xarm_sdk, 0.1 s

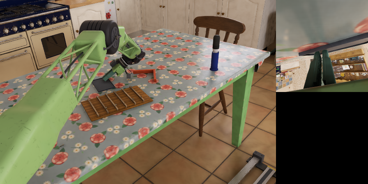R 1073 -17 10, -22 79 -57, -96 -27 0, 6. Base. Camera -150 -360 633, 86 10 -50, 8 -99 -7
arm.set_servo_cartesian([1072.8, -17.0, 9.7, -179.8, 55.1, -74.4])
arm.set_gripper_position(46)
base.move(0.0, 0.0, 0.0)

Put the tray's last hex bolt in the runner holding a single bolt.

arm.set_servo_cartesian([1072.8, -17.0, 17.0, -179.8, 55.0, -74.4])
arm.set_gripper_position(0)
